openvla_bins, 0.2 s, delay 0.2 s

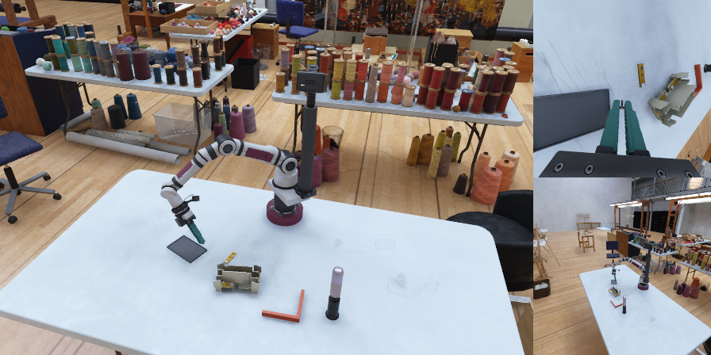R -266 256 1617, 47 84 28, 59 -6 -80, 8. Camera 1174, 0 -84 -55

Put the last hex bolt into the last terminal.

147 131 124 101 58 109 0
